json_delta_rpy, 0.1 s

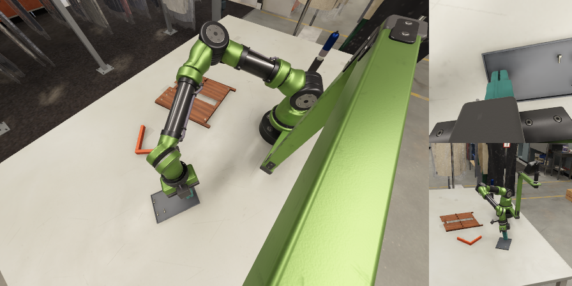R 139 433 21, -19 8 -98, 48 88 -2, 2. Camera 19 448 528, 28 -38 -88, -80 -59 0

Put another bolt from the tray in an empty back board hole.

{"arm": {"position": {"x": 0.0, "y": 0.0, "z": -1.1}, "grip": 0.00}}
